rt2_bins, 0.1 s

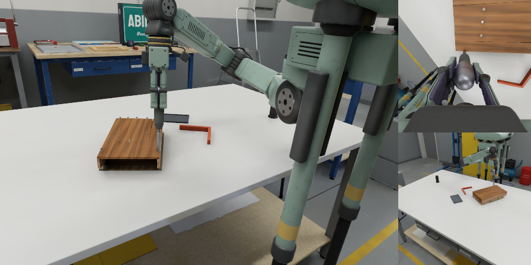R 521 256 219, -12 7 -99, 87 -48 -14, 33. Base. Camera -174 598 460, 75 -53 -40, -56 -83 5

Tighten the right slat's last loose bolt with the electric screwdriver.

0 135 125 127 134 139 128 223 128 128 128
